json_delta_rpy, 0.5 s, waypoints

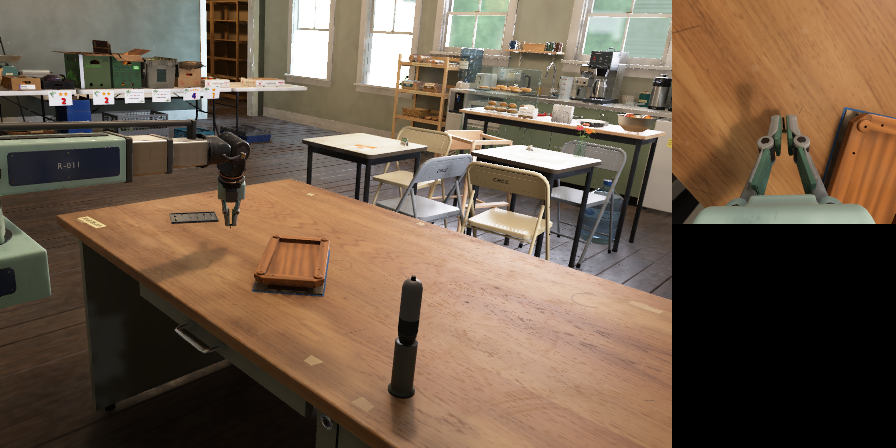R 718 149 88, 18 28 -95, 84 -54 0, 6. Base. Camera -147 -1109 578, 68 66 -31, 71 -70 6

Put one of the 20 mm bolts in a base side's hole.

{"arm": {"position": {"x": -8.4, "y": -204.5, "z": 14.5}, "rotation": {"roll": -24.0, "pitch": 14.6, "yaw": -3.0}, "grip": 0.00}}
